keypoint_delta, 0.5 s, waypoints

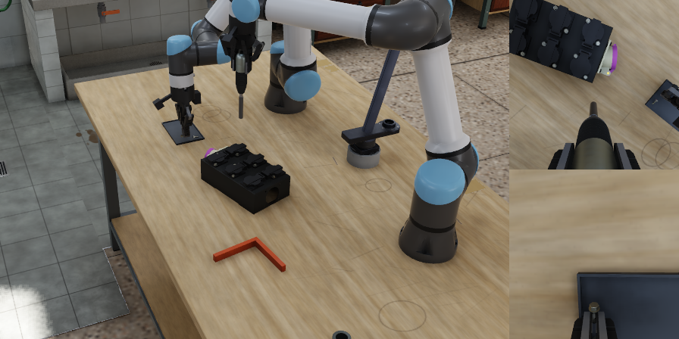R -199 1144 1951, 5 99 -14, -38 15 91, 3. L -22 869 1856, -1 100 -2, -89 0 45, 34. Camera 1946, 1 55 83, 100 -2 0

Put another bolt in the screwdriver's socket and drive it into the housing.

R494482494549490497532498495 L500499500508500495491500504
